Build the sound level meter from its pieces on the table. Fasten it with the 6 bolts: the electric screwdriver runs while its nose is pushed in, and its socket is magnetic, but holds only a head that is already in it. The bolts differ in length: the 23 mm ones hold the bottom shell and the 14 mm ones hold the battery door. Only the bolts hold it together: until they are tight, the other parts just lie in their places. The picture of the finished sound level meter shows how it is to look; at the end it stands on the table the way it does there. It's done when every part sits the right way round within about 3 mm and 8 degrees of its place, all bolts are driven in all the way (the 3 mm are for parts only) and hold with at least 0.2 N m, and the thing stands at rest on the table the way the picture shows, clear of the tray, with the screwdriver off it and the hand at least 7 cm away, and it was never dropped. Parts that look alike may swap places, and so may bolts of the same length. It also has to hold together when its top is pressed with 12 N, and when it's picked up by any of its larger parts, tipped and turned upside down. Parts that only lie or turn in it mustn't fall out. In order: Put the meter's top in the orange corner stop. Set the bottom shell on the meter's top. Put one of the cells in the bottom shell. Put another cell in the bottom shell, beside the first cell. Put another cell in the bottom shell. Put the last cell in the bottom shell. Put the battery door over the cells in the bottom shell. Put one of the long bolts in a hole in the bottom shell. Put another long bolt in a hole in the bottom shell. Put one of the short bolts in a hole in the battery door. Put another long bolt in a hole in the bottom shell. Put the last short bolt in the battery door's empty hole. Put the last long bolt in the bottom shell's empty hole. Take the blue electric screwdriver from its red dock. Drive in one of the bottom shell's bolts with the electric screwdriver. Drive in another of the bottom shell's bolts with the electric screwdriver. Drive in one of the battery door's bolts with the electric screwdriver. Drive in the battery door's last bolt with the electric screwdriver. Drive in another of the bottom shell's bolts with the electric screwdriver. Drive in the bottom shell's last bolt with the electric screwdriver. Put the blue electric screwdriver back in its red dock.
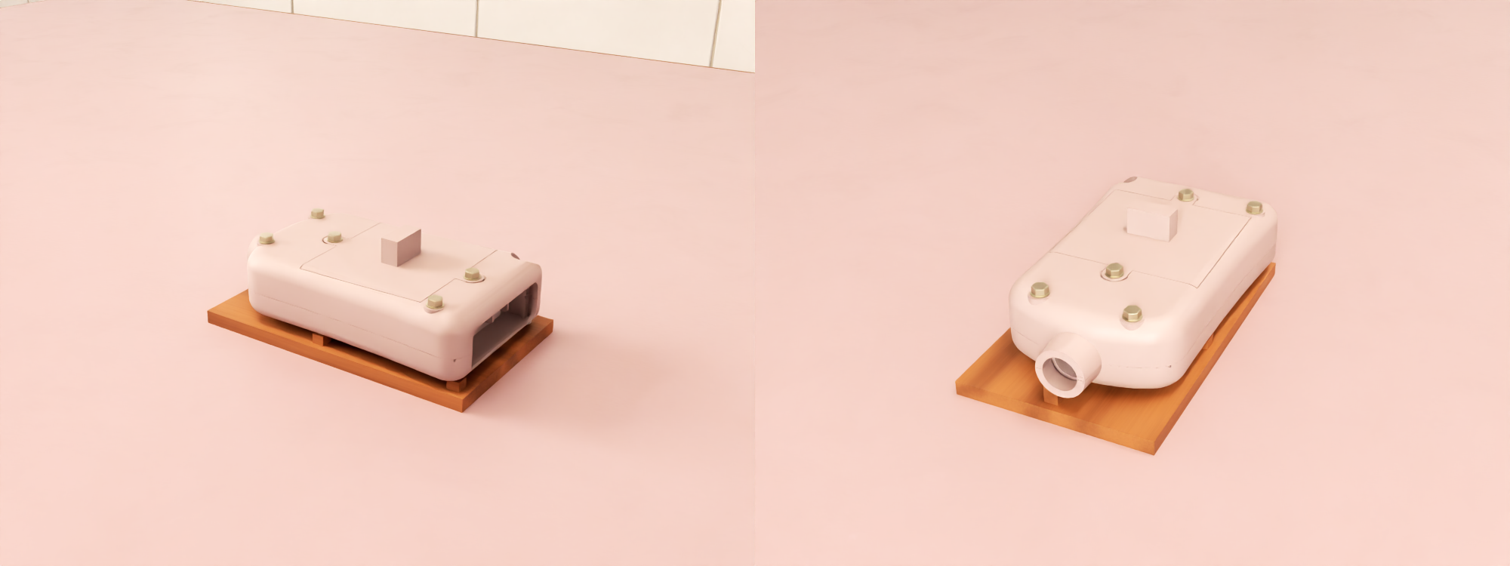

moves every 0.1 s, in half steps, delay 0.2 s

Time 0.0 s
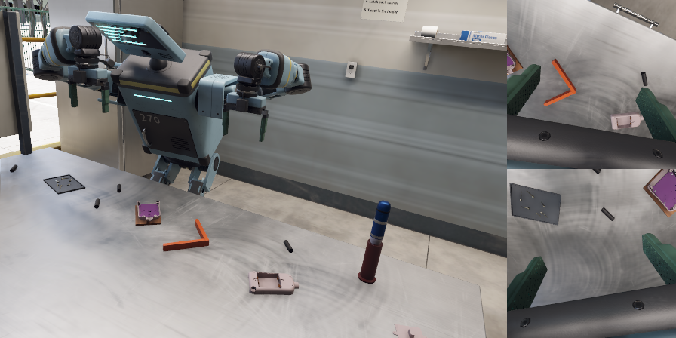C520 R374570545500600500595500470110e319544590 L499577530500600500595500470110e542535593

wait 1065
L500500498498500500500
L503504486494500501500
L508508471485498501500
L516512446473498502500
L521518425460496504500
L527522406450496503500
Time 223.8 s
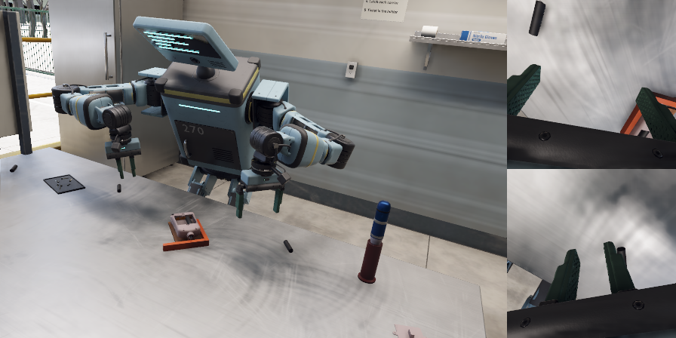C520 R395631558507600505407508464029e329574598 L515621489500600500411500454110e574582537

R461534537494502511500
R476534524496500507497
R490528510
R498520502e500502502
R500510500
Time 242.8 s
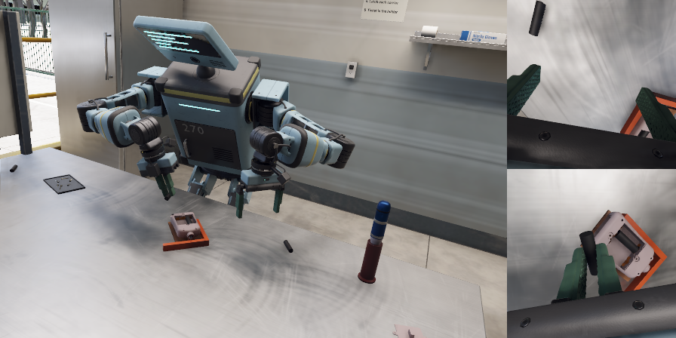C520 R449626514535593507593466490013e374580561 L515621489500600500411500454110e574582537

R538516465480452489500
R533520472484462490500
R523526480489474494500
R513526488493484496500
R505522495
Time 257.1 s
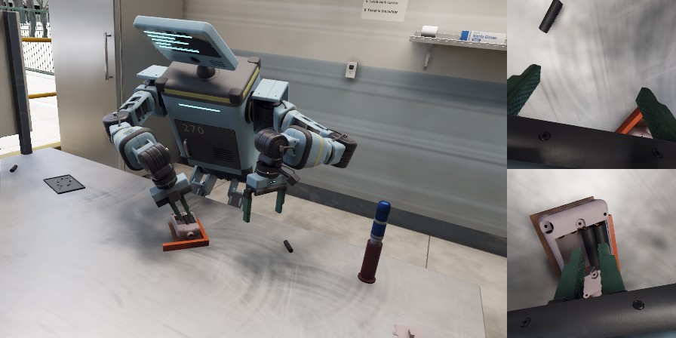C520 R460636505540590517583457536017e393585557 L522624490501600500434501425101e578582540

R496490499 L538516504500440500489
L540518505500440500500
L538518504500440500491
L538518504500440500500
L538520506500444500497
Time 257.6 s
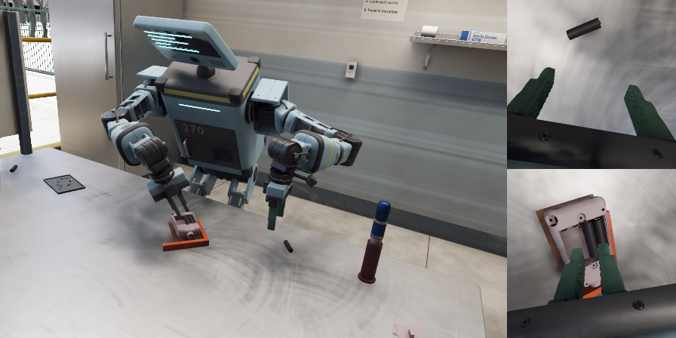C520 R459633504540590517583457536017e392584557 L531628490500600500479500402074e584582546

L533526507500452500500
L526530504500464500500
L516534501500476500500
L510532502500486500500e507496508
L504526501
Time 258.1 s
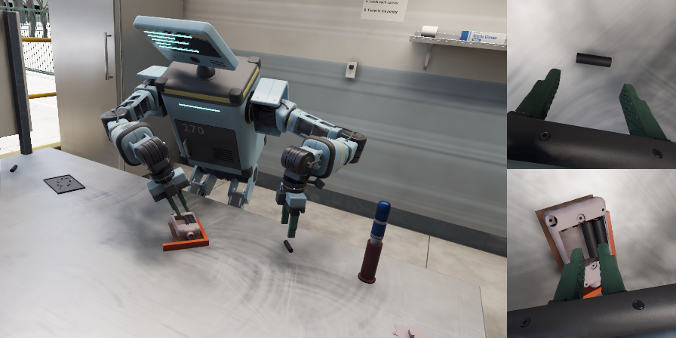C520 R459633504540590517583457536017e392584557 L540636492500600501525501403068e588581552

L500514500
hold
hold
hold
hold
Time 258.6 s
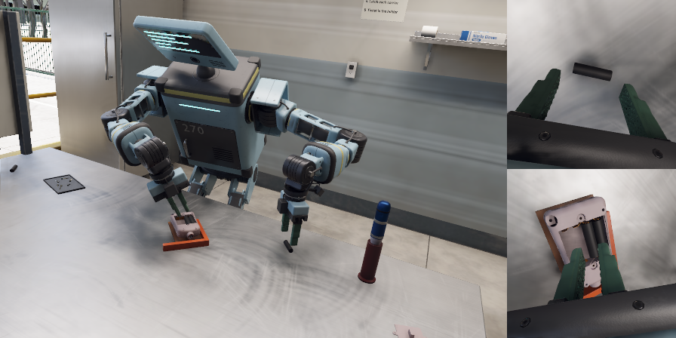C520 R459633504540590517583457536017e392584557 L540640492500600500527500404068e589581552

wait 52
L500502500500500500497
L502506500
L502512500500500500496
L504520501498502500500
L504524501498502500497
L502520500
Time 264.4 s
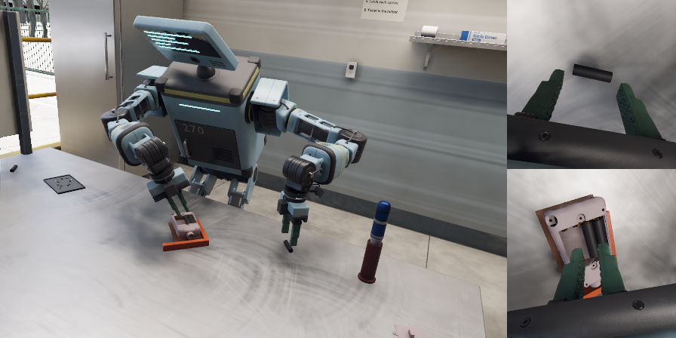C520 R459633504540590517583457536017e392584557 L541642492500600500527500404061e589581552

L500514500
L500510500
L500506498
hold
L498502500
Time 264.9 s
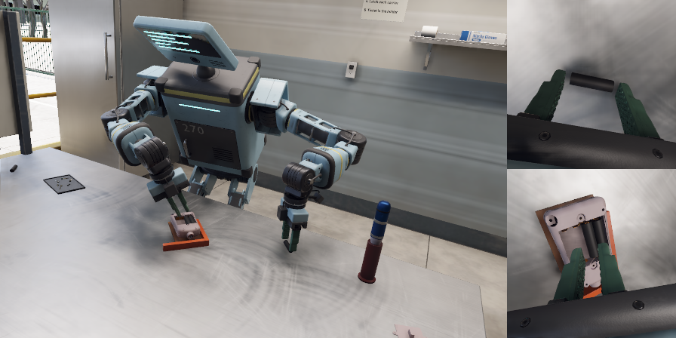C520 R459633504540590517583457536017e392584557 L541646492500600500526500404058e589582552

L498500500500500500460
L500500500500500500460
L500500500500500500460
L500500500500500500490
L500500500500500500490
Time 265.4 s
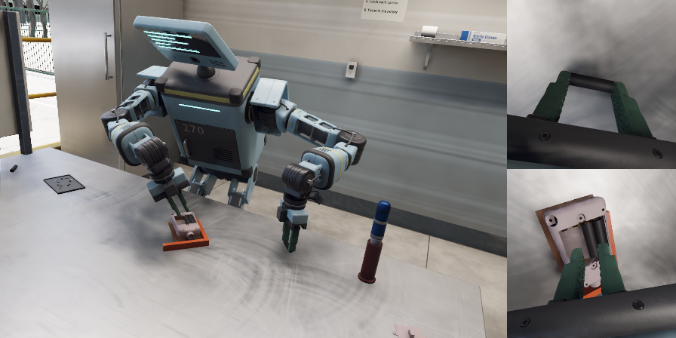C520 R459633504540590517583457536017e392584557 L541646492500600500526500404047e589583552

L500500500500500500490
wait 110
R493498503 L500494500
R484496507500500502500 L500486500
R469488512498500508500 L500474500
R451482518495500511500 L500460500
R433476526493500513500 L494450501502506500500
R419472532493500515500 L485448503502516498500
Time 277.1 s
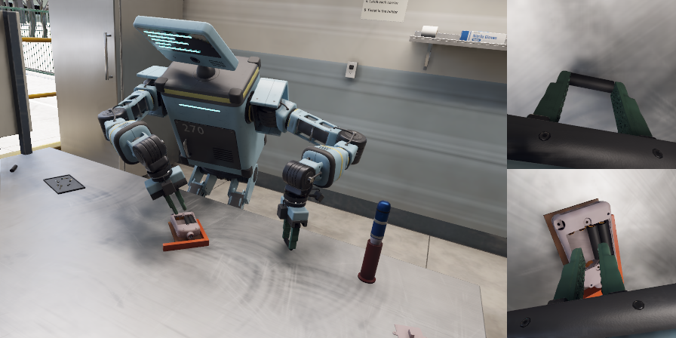C520 R453631507535592515585461536017e385582558 L541641492500600499526499404047e589581552

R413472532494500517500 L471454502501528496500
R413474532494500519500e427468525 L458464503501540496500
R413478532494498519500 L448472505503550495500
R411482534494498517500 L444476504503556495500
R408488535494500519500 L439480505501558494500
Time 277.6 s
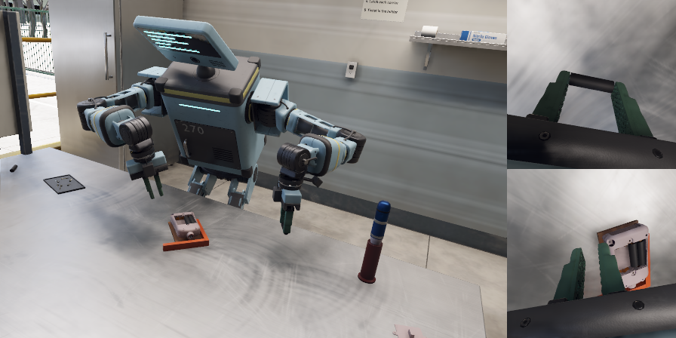C520 R430624515520598508590478539017e364575565 L532630493503600501496501400048e585582547

R408490537492500519500 L439480507503558495500e463502463
R415492535492500517500 L439480507505560495500
R424496528495500515500 L439482505505560497500
R444500521497500514500 L439486505505558497500e459494464
R464500513498500508500 L441484506505558497500e459478464
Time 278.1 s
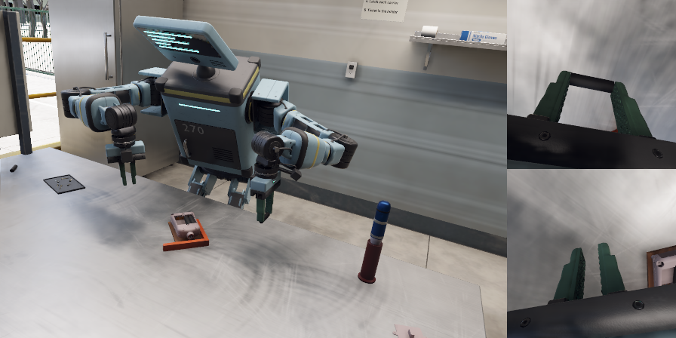C520 R408622524506600501592494540017e347571576 L517624494508600501448505415047e574583537

R480498508499500504500 L441484506507558497500e460470467
L441486506507558497500e458466466
L441488506508558500500
L443488508508558500500e455482474
L443490508508558500500e456470476
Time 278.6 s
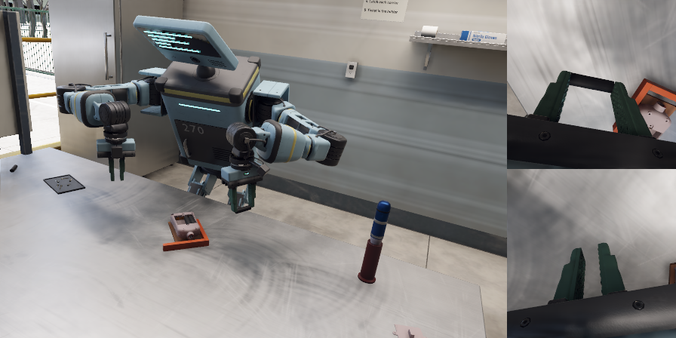C520 R401622527500600500592500540017e344571578 L501621496511599501411511456047e562577527

L443494508508558502500
L443498508509558504500
L445500506509558504500
L445504508509558504500
L445506510509558506500e460500487
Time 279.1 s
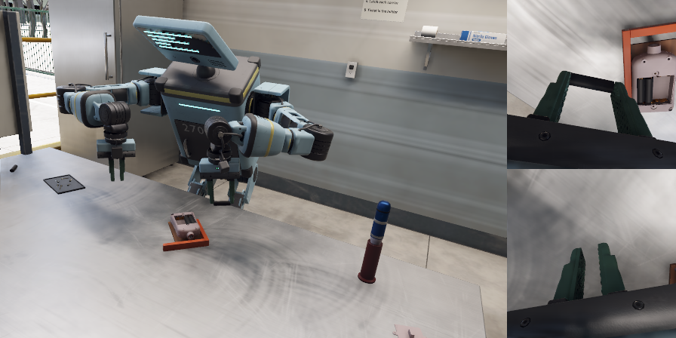C520 R401622527500600500592500540017e344570578 L485619498511599503401511510047e550573522

L446508513508558510500
L448512511508558512500
L448516511507558514500
L450520512505558513500
L454524513503554515500
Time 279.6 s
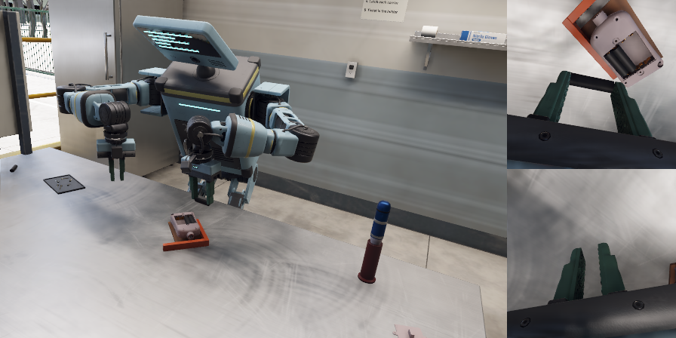C520 R401622527500600500592500540017e344570578 L471621501506600506421501561047e540575519

L461528512501548515500
L470532508501538513500e488514499
L478536506500526508500
L487532503501516504500
L495522503
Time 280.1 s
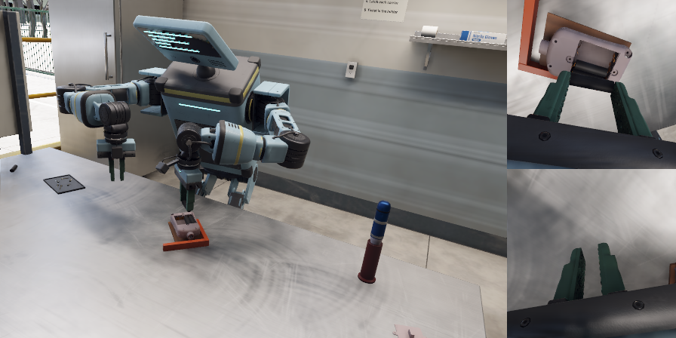C520 R401622527500600500592500540017e344570578 L460630504497600508457492590047e536580519

L500512500
hold
hold
L500500500
hold
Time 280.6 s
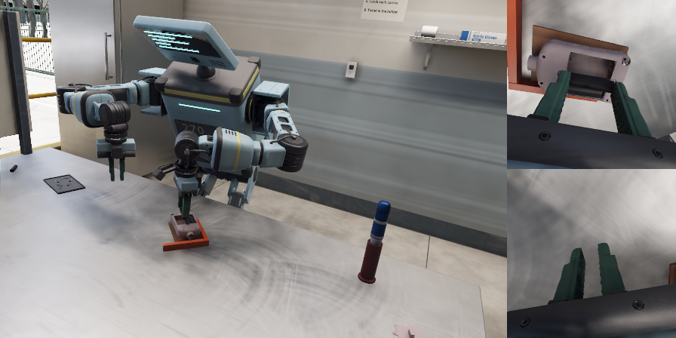C520 R401622527500600500592500540017e344570578 L459633504496600508460491591047e536582519

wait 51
L500504500
L498510502
L498518502
L500522502500502502500
L500518500
L500514498500500500500
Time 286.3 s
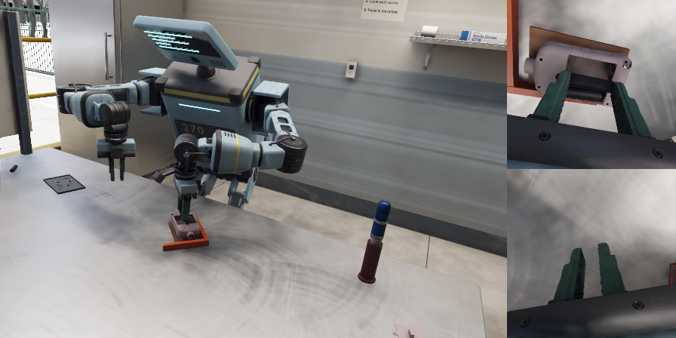C520 R401622527500600500592500540017e344570578 L459637505496600508461491591047e536584519

L500510498
L500506498
L501502496498500500500
L503502497494500499500
L500502498493500496500
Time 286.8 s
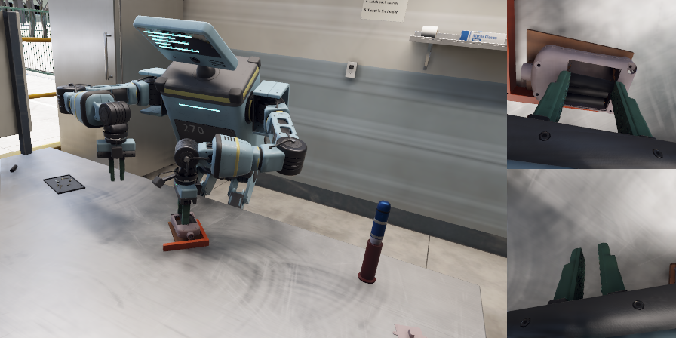C520 R401622527500600500592500540017e344570578 L459639504496600507461492591047e535585520

L500500500491500496500
L500500500493500496500
L502502500495500497500
L500504500496500499500
L500504500496500499500
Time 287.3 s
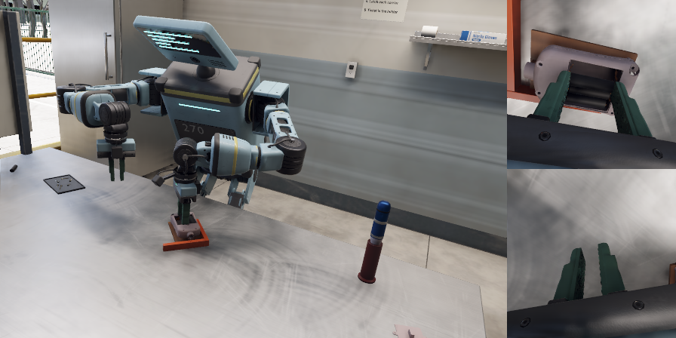C520 R401622527500600500592500540017e344570578 L459639504499600501460499592047e535584519

L500504498
L500504498
hold
L500504498500500500514
L500504498500500500505
hold
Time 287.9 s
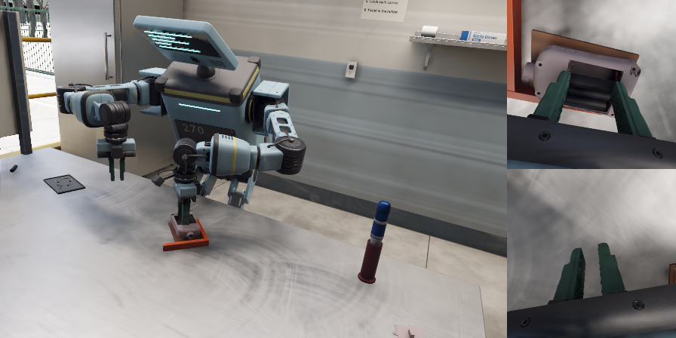C520 R401622527500600500592500540017e344570578 L459640504499600500460500592047e535584519

hold
hold
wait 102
R496500501500502500500 L502502500
R485500505500506498500 L502498500
R468496514502512498500 L500488500
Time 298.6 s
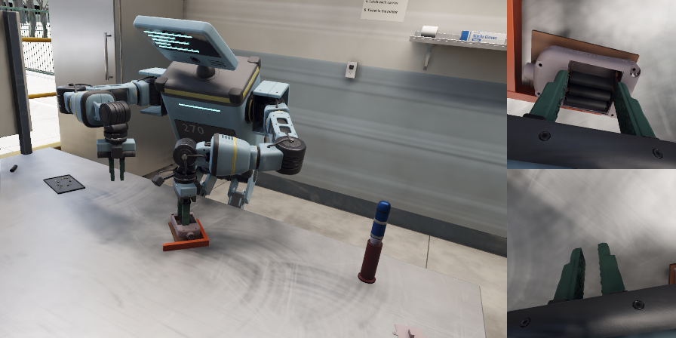C520 R400622527500600500592500539017e344570579 L459639504499600500460500592052e535584519

R447494525505520497500 L498476500
R427492533508528493505 L498470500
R412492538510534494500 L500470500
R403492540510536494503e449492573 L500476500
R403494542510536494500 L500484500e498486498
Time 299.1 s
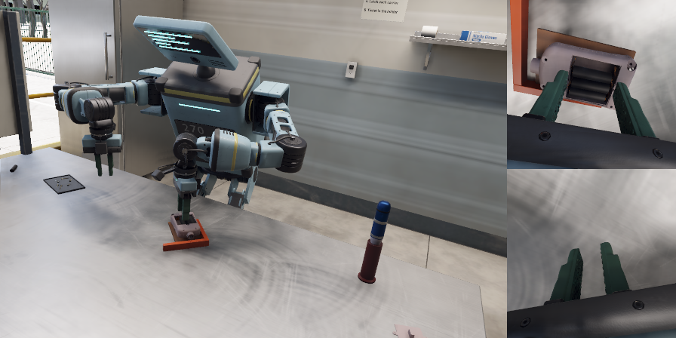C520 R384620534505600505598495519022e334571591 L459634504499600500460500592052e535582519

R405496543509536496506 L500490500
R404496545509538498500 L500494500
R404500545510538500507
R404500545508536502500
R404502545506536501507
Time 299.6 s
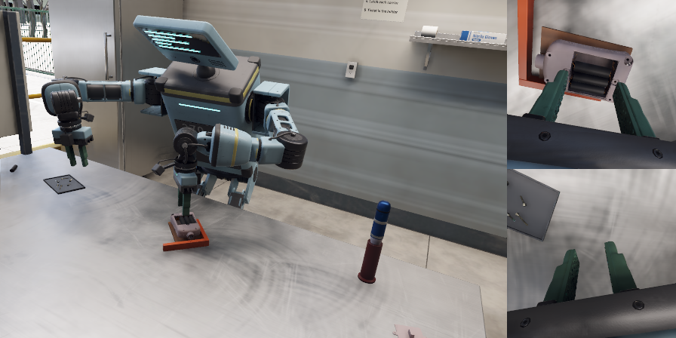C520 R358619545511599510598491483038e323569611 L459631504499600500460500592052e535580519

R404506547505538503500
R404508547505538505506
R406510547505536505500
R405512549503536505506
R405514549501536506500
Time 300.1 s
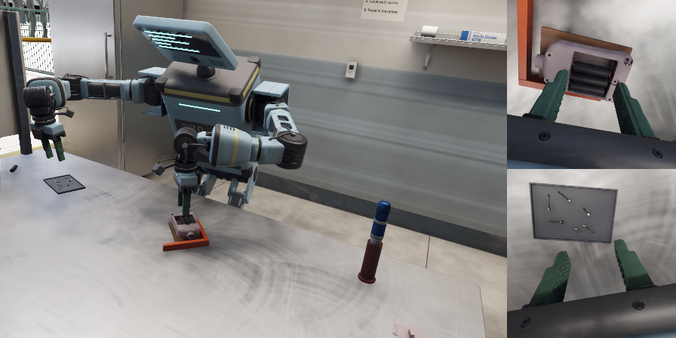C520 R332620558512599511586495450051e319570629 L459631504499600500460500592052e535580519

R405516549500536508506
R407520551500536510500
R407522551498536510504
R407522549498536510500
R407522549496536509500
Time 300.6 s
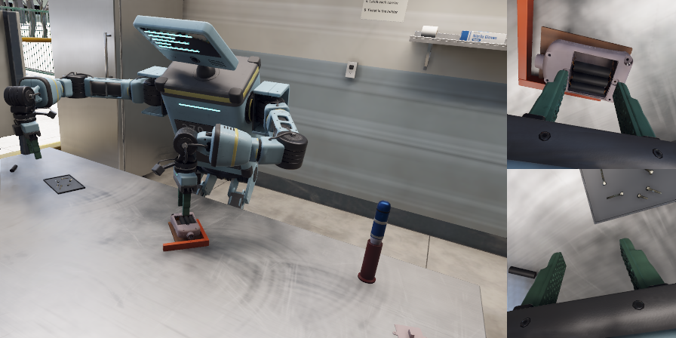C520 R304626573508599506561500421067e319570643 L459631504499600500460500592052e535580519

R409522552496536509500
R413524551496536509500
R423530543494532507500
R438536531494524507504
R458538522499516506500
